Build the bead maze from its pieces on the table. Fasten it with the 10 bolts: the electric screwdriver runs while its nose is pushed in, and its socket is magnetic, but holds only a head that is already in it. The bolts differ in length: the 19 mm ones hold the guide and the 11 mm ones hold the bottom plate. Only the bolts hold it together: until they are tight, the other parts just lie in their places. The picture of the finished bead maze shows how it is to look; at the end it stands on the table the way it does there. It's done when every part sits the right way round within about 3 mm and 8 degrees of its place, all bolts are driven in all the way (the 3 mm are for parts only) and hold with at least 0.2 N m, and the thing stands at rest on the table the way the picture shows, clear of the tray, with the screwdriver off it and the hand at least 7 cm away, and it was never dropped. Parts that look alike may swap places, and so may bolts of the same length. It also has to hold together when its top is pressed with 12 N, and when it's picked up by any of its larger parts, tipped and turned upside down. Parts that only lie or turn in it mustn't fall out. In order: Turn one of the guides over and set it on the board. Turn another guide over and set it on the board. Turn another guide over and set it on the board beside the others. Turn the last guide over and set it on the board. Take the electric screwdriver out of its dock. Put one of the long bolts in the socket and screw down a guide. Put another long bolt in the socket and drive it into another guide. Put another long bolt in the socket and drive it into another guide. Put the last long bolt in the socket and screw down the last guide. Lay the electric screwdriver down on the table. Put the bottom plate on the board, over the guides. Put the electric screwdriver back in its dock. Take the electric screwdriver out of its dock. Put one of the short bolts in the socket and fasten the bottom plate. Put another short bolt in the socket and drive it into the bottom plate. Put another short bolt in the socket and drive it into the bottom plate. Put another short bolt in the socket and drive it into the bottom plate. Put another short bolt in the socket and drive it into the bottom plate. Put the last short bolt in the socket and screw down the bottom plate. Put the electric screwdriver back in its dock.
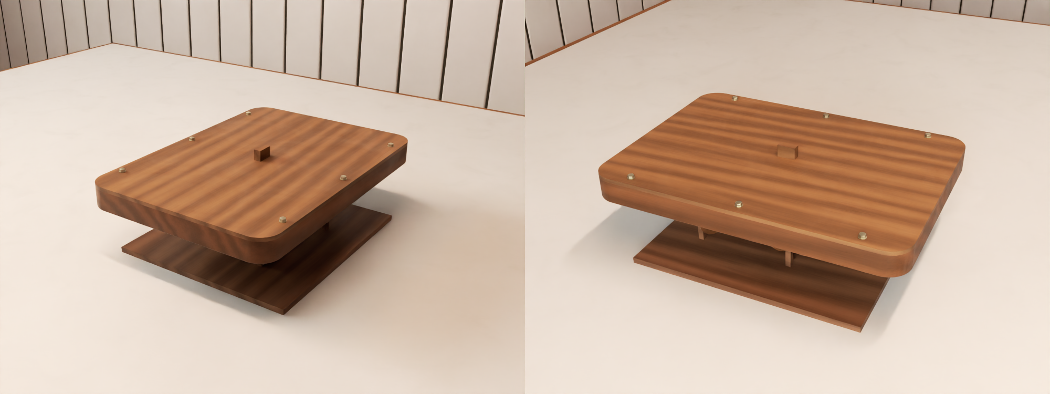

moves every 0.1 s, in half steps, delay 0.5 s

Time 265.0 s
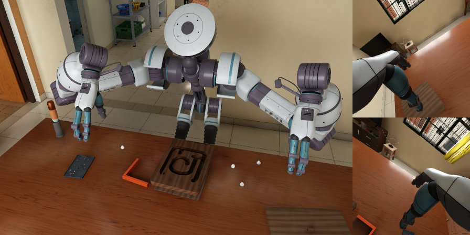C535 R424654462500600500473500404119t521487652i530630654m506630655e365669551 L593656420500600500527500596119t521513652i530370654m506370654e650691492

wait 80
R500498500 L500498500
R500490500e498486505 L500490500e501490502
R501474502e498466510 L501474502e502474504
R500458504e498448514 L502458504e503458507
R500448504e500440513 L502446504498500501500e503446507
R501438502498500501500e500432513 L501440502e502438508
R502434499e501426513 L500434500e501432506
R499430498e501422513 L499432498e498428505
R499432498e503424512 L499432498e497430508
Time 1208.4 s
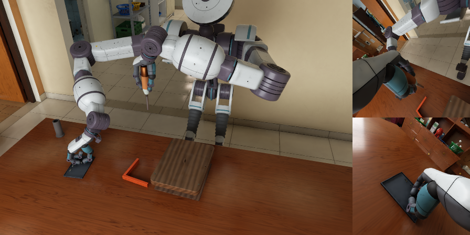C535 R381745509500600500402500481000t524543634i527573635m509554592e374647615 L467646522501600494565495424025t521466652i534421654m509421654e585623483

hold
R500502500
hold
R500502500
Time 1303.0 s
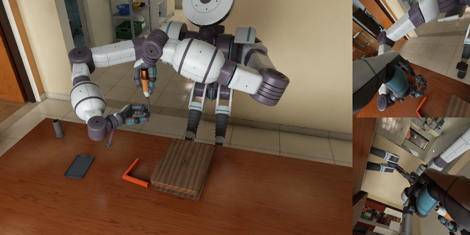C535 R469685524600504506494490599000t524550633i528566635m509555583e379646590 L468650523500600493564495423024t522466653i534421654m509421654e585628482

L500510500
L500510500
L500510500t501476492
L501510502
L501510502
L502510499
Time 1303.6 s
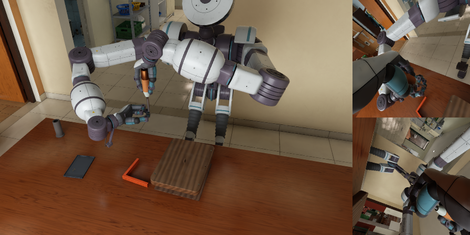C535 R469685524600504506494490599000t524550633i528566635m509555583e379646590 L467651523500600493564495423024t522466652i534421654m509421654e585628482

L502510499
Rt500503499 L500508500
L500506500
L500506500
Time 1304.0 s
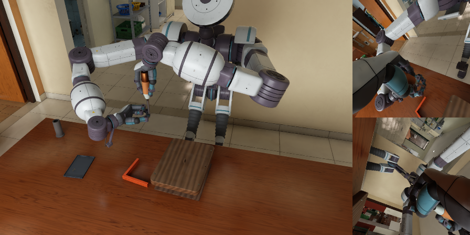C535 R469685524600504506494490599000t524550633i528566635m509555583e379646590 L467653523500600493564495423024t522466652i534421654m509421654e586630482

L500508500
hold
hold
L501508502
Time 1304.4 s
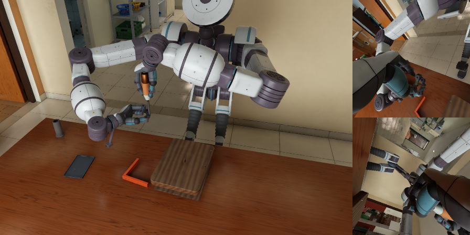C535 R469685524600504506494490599000t525549633i528566635m509555583e379646590 L468655523500600493564495424024t522466652i534422654m509421654e586630482

Rt498502499
hold
L500508500
hold
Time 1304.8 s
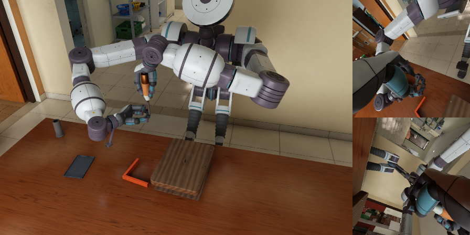C535 R469685524600504506494490599000t526550633i528566636m509555583e379646590 L467655523500600493564495424024t522466652i534422654m509421654e586631482

hold
L501508502
Rt497502499
hold
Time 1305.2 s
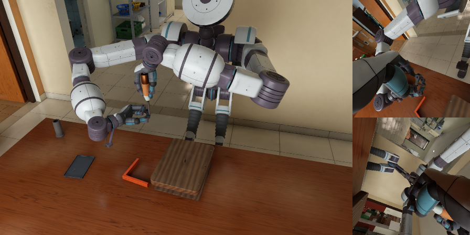C535 R469685524600504506494490599000t526550633i528566636m509555583e379646590 L467655523500600493564495424024t522466652i534422654m509421654e586631482

Lm500511496
hold
hold
L502506499
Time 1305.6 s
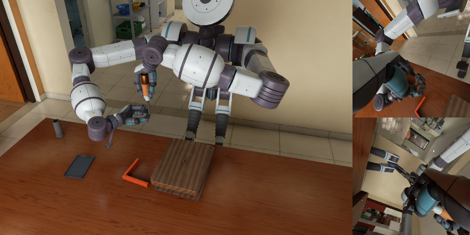C535 R469685524600504506494490599000t526550633i528566636m509555583e379646590 L467656523500600493564495424024t522466652i534422654m509421654e586631482

L502500499
L501494502
L501490502
L501490502
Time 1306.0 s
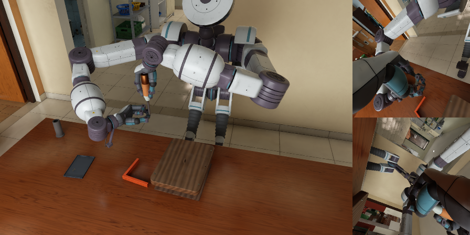C535 R469685524600504506494490599000t526550633i528566636m509555583e379646590 L467656523500600493564494424024t522466652i534422654m509421654e586631482

L500494500
L500498500
L500504500
L500510500
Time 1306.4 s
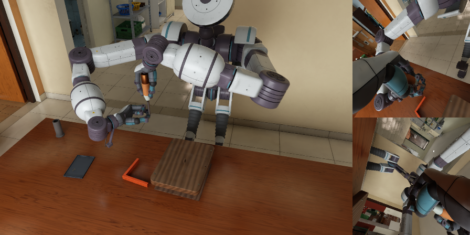C535 R469685524600504506494490599000t526550633i528566636m509555583e379646590 L468655523500600493564495424024t522466652i534422654m509421654e586630482

L500510500
L500510500
hold
hold
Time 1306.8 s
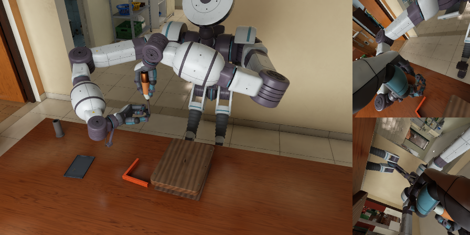C535 R469684524600504506494490599000t525550633i528566635m509555583e379646590 L468653523500600493564495423024t522466652i534422654m509421654e586630482

L501502502t502476493
L501496502
L501490502
Rt499502499 L500484500
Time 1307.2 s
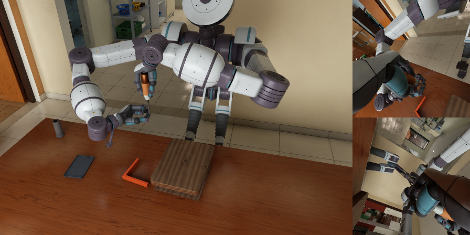C535 R469685524600504506494490599000t525550633i528566635m509555583e379646590 L467655523500600493564495424024t522466652i534422654m509421654e586630482

L500474500
Rt501502499 L500468500
L501468502
L501476502
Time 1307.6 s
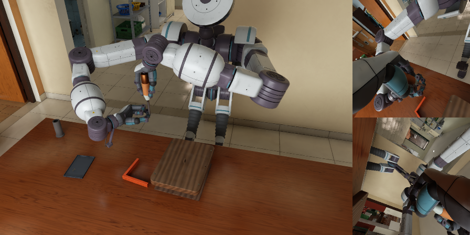C535 R469685524600504506494490599000t525550633i528566636m509555583e379646590 L467655523500600493564495424024t522466652i534422654m509421654e586630482

L500484500
hold
hold
hold
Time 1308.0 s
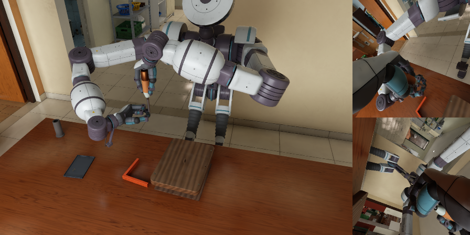C535 R469684524600504506494490599000t524550633i528566635m509555583e379646590 L468650523500600493564494423024t522466652i534422654m509421654e585628482

hold
Lm499512495
hold
hold
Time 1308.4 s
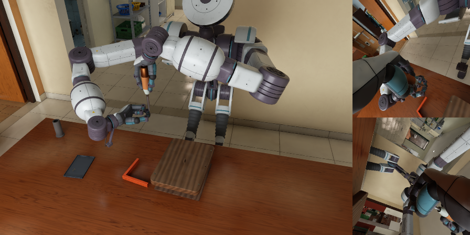C535 R469685524600504506494490599000t524550633i528566635m509555583e379646590 L468647523500600493564495423024t522466652i534422654m509421654e585626482

L502494499
R498500501 L505492493
R487502500 L517494481500498500500
R470506497 L530500466502496499500
R445512491496498506500 L546514447502494499500
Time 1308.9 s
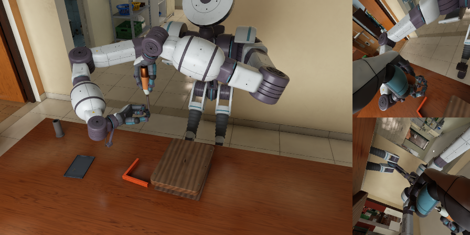C535 R469685524600504506494490599000t524550633i528566635m509555583e379646590 L468647523500600493564495423024t522466652i534422654m509421654e585626482

R424520485489494514500e500486500 L557528435500492500500
R412528478482490527500 L566536430500492500500
R411536472478486537500 L571538430502492499500
R410542470473482546500e508470476 L574540433501492497500
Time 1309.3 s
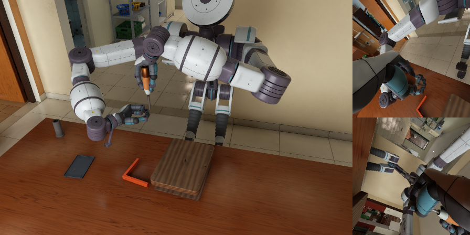C535 R467685524600504506494490599000t524550633i528566635m509555583e379646590 L470647521500600493565495424024t522466652i534422654m509421654e586626482

R408544466471480550500e509454473 L576542437501490497500e579534508
R409542468470480552500 L578540440501490497500
R411546472472480553500e507462483 L579544442501492497500
R413544471472478553500e509446482 L580536444499492498500
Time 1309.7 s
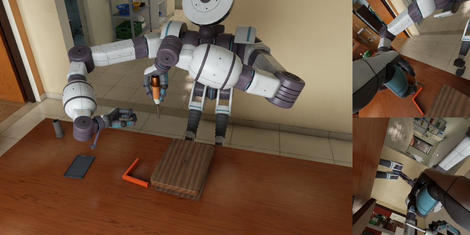C535 R451690521598517510490498600000t524550633i528566635m509555583e379644591 L481652508500600494569495427024t522466652i534422654m509421654e600631482

R412548474473478555500 L581542448501492497500e577524521
R413550475474478557500 L584546449502492495500
R414542473474480557500 L582536449500492496500
R416552478477480558500 L582546458500492496500
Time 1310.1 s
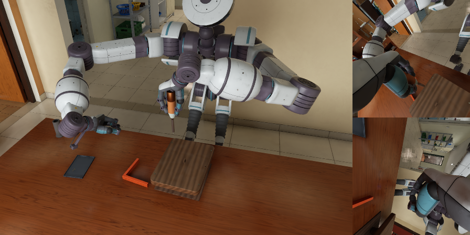C535 R432701515585550515476511596000t524550633i528566635m509555583e381638586 L497662495502600495573495432024t522466652i534422654m509421654e617638483

R415552476477478558500 L580544464500492496500
R417554475477478558500t500500499i500500499m500500502e504488494 L568542470500494496500
R422554475478480557500t500496500i499504500m500499507 L551542478501494497500
R432554479483484548500t500494500i499507500m500500509 L530540488
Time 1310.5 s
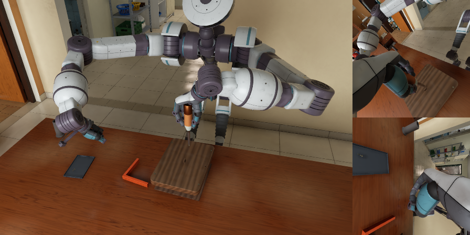C535 R413712509560579514457516589000t524550633i528566635m509555583e382629584 L514670484504600496577494436024t522466652i534422654m509421654e632643488

R447556483487488537500t500494501 L513534496
R468552489490492525500 L502524499
R487548495494496514500m499500502 L497514499
R496536500 L498504501
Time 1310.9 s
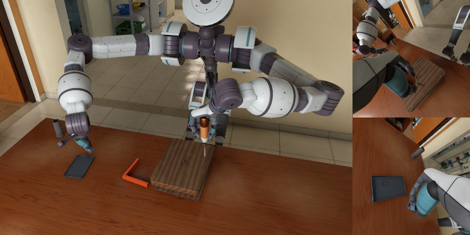C535 R394723504524597507440509579000t524550632i528566635m509555584e383627583 L529680477506600496580493440024t522466652i534422654m509421654e646647494

R498524501
R500510500 Lt501476493
L500498500
hold
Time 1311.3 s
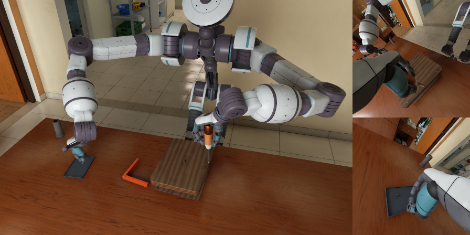C535 R384734501502600500433501574000t524544633i527573635m509555592e384629580 L532687475507600497580493441024t522466652i534422654m509421654e650651496

hold
hold
hold
hold
